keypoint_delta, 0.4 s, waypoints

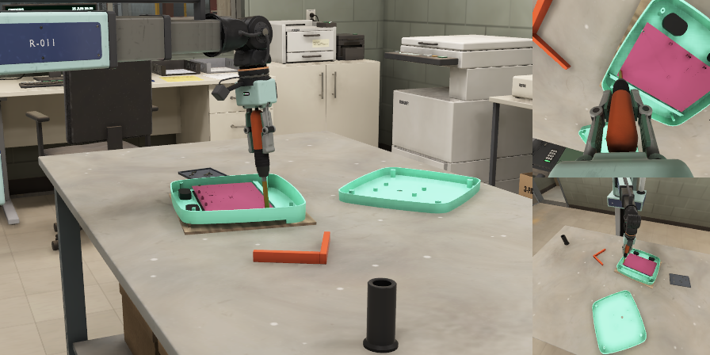R -14 309 1574, 9 99 -7, -69 11 71, 30. Base. Camera 473, 0 23 97, 100 1 0

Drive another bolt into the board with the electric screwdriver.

R512510501492504514496500489
